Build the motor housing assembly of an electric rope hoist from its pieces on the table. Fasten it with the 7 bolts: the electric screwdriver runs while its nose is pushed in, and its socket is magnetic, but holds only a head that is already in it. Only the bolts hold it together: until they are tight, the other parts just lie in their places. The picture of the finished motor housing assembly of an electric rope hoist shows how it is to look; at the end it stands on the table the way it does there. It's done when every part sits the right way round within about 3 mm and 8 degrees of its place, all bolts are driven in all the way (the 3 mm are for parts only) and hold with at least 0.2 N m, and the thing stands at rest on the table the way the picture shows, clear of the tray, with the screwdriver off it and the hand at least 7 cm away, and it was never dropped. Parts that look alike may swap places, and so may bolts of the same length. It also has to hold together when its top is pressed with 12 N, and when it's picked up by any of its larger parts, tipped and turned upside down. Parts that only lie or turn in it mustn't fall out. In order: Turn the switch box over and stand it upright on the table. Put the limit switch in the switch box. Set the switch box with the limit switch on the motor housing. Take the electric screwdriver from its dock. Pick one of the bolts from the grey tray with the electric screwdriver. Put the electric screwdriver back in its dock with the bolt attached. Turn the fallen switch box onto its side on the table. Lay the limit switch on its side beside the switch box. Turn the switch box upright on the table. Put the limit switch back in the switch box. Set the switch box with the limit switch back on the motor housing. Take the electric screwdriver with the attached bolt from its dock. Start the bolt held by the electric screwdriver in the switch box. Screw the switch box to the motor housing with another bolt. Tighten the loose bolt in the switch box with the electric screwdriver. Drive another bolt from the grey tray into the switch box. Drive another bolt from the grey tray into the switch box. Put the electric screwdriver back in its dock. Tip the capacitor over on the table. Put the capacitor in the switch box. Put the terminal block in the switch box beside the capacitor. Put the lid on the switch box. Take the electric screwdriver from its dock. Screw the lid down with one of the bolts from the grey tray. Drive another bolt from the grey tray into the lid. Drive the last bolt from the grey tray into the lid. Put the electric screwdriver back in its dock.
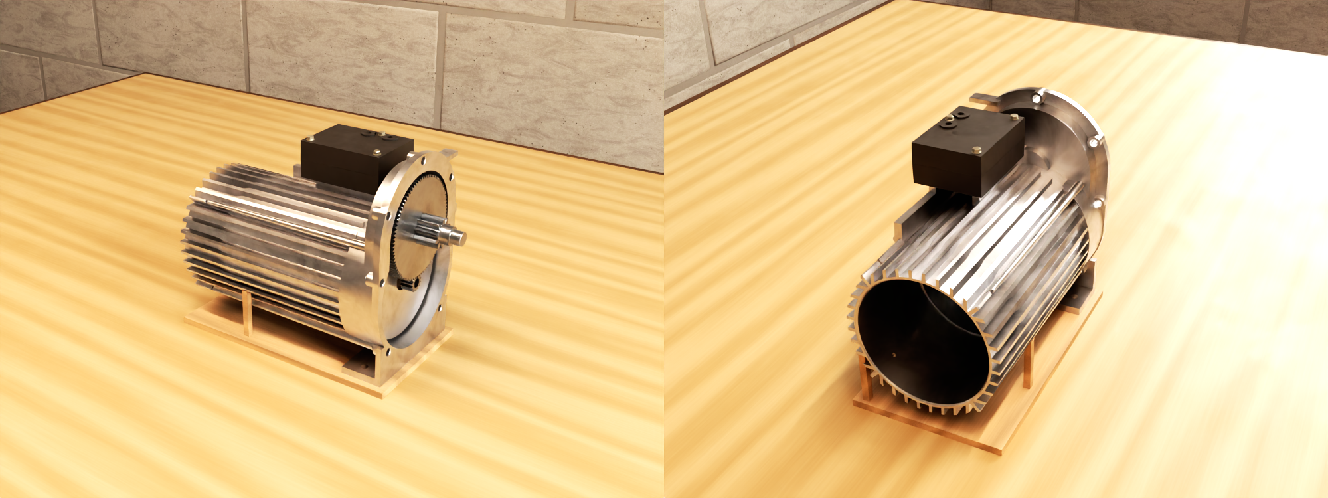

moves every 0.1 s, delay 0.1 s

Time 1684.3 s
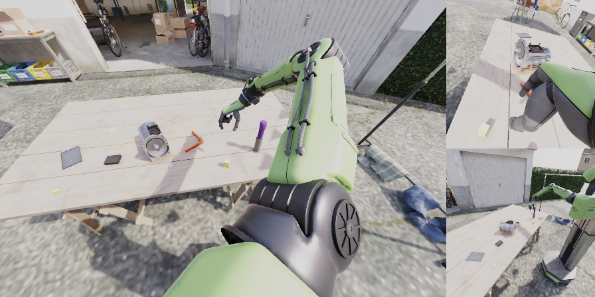C550 R505622384490595471402495518028t515517624i515576625m506543574r490540566e555536343 E452550

R500528500e499530500
R500526500e499529500
R499521501e499526500
R499515501e498520500
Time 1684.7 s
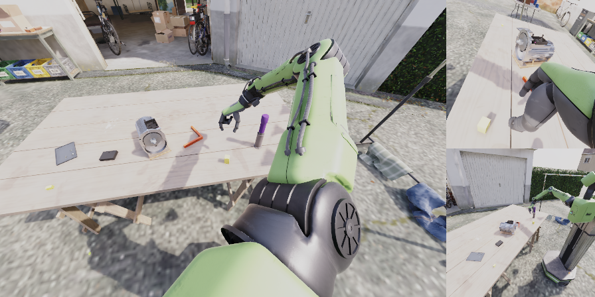C550 R505623383490595472402496519028t515517624i515576625m506543574r490540566e556536343 E452550

hold
hold
hold
hold
